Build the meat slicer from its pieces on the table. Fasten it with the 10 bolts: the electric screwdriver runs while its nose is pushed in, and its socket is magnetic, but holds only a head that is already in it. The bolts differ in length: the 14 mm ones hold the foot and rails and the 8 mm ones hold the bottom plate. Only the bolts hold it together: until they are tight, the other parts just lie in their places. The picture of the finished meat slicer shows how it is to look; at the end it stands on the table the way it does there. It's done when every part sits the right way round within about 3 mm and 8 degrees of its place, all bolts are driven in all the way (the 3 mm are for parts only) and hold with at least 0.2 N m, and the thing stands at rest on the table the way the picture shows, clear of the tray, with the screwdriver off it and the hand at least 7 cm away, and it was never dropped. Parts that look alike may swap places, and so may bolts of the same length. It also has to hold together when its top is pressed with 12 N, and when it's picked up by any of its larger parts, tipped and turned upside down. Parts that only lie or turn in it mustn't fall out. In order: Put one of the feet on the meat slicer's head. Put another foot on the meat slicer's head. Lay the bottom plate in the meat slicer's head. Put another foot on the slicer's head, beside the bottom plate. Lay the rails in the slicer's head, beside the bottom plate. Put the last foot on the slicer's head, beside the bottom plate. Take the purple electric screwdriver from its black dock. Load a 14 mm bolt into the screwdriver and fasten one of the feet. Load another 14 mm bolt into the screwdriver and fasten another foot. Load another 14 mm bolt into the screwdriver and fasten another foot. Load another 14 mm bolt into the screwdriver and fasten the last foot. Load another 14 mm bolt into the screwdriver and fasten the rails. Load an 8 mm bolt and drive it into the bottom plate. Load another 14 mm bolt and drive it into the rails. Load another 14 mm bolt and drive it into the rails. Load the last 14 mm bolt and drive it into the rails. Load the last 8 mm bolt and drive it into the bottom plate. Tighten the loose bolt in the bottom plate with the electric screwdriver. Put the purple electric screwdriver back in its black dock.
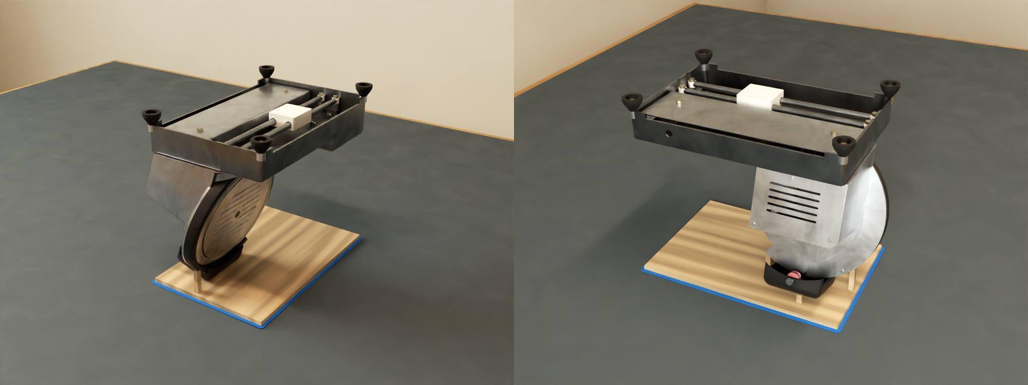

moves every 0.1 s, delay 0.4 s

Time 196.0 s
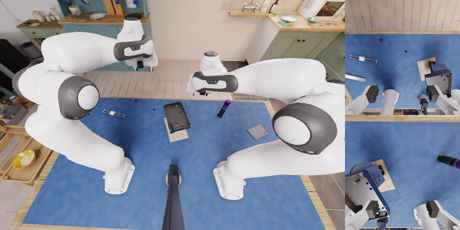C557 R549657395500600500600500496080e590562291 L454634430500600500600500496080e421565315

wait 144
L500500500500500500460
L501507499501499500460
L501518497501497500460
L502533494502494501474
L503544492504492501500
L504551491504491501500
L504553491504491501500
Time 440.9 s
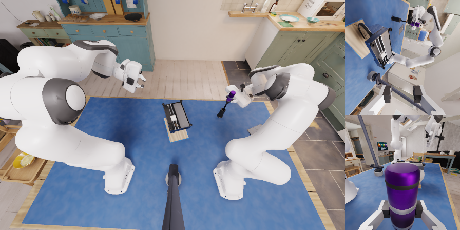C557 R603668397408501460460501592037e626589337 L459633397590535472540409515034e414563305

R448479491501505500500
R448480491500505500500
R448481491500505500500
R448481491500505500500
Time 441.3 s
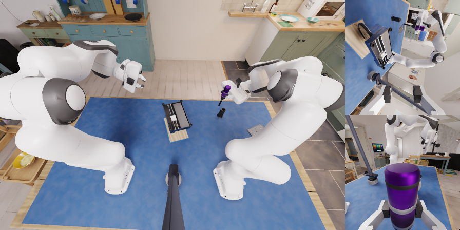C557 R586654395406501466466501594037e616577327 L459633397590535472540409515034e414563305

R448481491500505500500
R447481491500505500500
R448481492501505500500
R448481491501505500500
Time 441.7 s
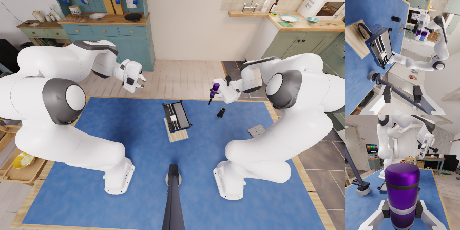C557 R564646391404500472472500596037e605569317 L459633397590535472540409515034e414563305

R455483492500505500500
R465487494500504500500
R479492497
R491496499
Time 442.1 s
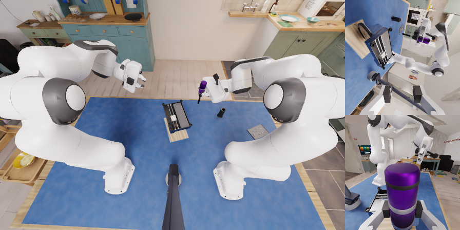C557 R542638387402500479479500598037e595564305 L459633397590535472540409515034e414563305

R499498501
hold
hold
hold
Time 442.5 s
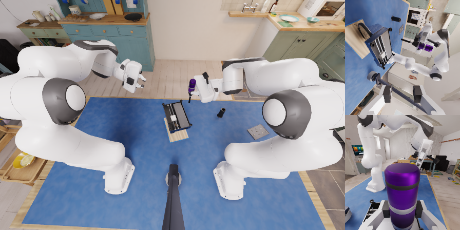C557 R527633384401500483483500599037e589563297 L459633397590535472540409515034e414563305

hold
hold
hold
hold
hold
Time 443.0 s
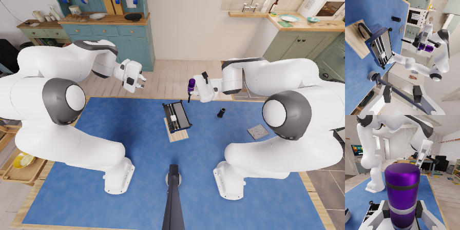C557 R527633385401500484484500599037e589563297 L459633397590535472540409515034e414563305

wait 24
L504498500501501501527
L511495498503502504500
L521490496505504508500
L529487495508506512500
L535484494510507515500
L537484493510507515500
L536483493510507515500
L536484493510507515500
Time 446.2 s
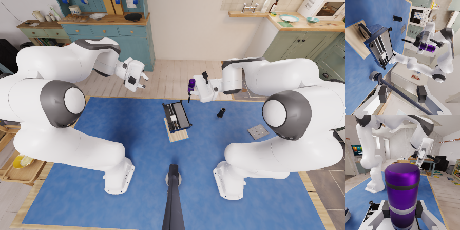C557 R527633385401500484484500599037e589563297 L464631397587540471545411510054e415562303

L537483493511507514500
L536483493511507514500
L536483494510508514500
L536483494510508515500
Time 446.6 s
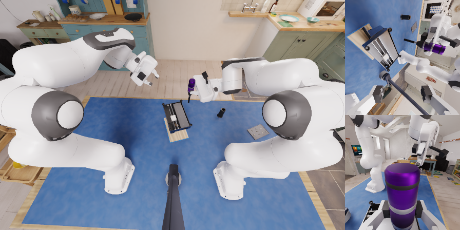C557 R527633385401500484484500599037e589563297 L478625394573562469563422493061e417562297

L536484494510507515500
L536483493511507514500
L537484494510507514500
L537485494510508514500
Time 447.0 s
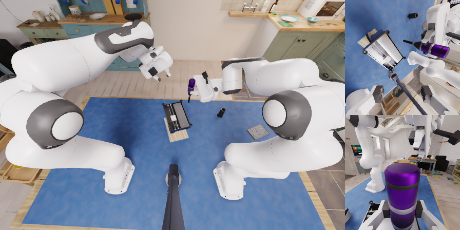C557 R527633385401500484484500599037e589563297 L493617391554579473576440475061e420562295

L538487494510508514500
L538490494510508514500
L537497494510507514500
L532507495509507513500
